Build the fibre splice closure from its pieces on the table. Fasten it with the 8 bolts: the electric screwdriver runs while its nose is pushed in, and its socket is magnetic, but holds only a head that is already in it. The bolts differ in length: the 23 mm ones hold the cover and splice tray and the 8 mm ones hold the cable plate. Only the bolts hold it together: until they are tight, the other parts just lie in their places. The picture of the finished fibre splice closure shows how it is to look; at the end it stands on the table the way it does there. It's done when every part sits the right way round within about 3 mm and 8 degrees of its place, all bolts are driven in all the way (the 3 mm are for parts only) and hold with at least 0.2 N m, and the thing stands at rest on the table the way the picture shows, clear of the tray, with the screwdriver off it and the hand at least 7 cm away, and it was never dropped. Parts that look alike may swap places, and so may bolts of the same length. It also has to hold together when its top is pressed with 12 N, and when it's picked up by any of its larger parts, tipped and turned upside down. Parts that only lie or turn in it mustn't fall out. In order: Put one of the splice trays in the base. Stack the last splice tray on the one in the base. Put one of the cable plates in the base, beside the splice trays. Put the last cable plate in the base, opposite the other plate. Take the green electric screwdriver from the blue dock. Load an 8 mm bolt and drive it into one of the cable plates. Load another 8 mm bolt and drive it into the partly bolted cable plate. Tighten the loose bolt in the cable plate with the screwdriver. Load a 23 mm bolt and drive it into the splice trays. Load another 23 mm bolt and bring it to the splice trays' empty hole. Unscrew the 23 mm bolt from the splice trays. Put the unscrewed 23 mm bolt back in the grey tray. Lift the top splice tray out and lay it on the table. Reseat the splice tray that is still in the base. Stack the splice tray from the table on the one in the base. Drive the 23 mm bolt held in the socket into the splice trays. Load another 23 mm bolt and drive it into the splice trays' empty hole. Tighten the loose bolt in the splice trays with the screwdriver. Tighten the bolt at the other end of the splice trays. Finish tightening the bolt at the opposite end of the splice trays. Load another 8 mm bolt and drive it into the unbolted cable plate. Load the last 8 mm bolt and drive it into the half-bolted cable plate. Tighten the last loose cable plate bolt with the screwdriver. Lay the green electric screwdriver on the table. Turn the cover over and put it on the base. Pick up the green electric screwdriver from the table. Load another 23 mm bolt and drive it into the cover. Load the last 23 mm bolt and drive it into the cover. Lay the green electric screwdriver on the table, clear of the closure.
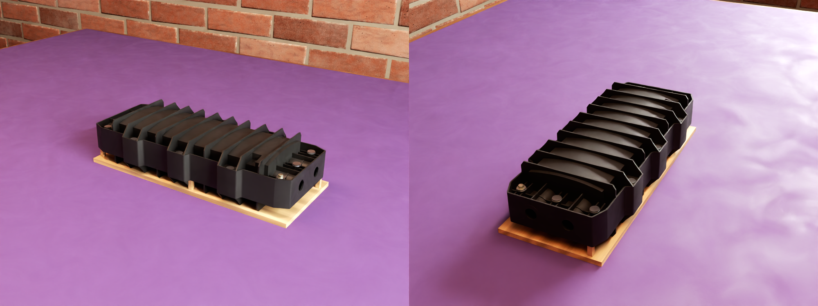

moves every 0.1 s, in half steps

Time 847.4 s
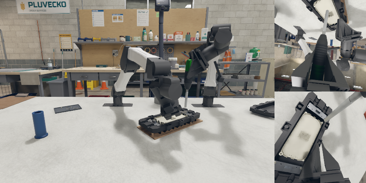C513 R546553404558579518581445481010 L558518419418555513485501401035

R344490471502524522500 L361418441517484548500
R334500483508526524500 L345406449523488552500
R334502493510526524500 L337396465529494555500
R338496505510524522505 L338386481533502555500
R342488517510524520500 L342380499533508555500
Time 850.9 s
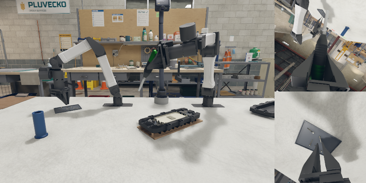C513 R392564468494600498481497402012 L513505417405519524485539409035

R502526508
hold
hold
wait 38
R500522504502502498500
R496528496496506498500
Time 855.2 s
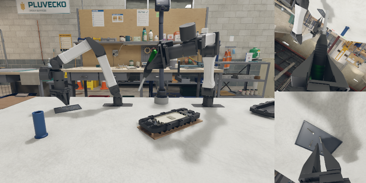C513 R392565469494600498481497402012 L512505417405518524485539409035

R494536490492510500500
R496546488492512498500
R498552490
R500550494494508496500
R502546498496504496500
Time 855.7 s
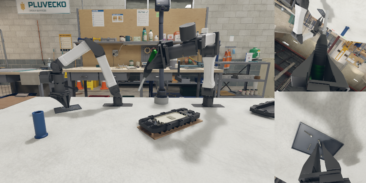C513 R392570468495600497479496402012 L512505417405518524485539409035

R504538500
R504530500498502496500
hold
R502522498
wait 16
R502522498498502496497
